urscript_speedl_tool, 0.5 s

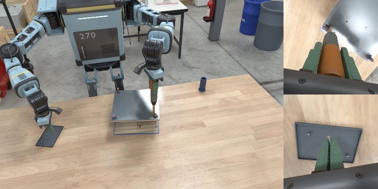R -517 870 818, 4 100 -1, 20 -2 -98, 2. L 29 638 845, -1 100 0, -37 0 93, 34. Base. Camera 927, -2 62 78, 100 4 0

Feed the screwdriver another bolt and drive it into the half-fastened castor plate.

speedl(in_tool([0.140, -0.054, -0.077, -0.14, 0.49, 0.26]), a=5) # right
rq_move(255) # right
speedl(in_tool([0.030, 0.021, -0.105, -0.03, 0.06, 0.00]), a=5) # left
rq_move(253) # left
set_base([0.000, 0.000, 0.000])
